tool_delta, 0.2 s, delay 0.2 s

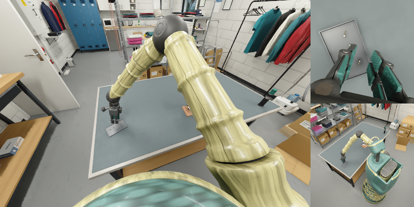R -311 637 518, -19 98 -1, -5 0 100, 34. Base. Head -10 42. Camera 696, 0 67 74, 100 0 0

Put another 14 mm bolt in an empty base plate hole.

R499500510499500500500 E499500
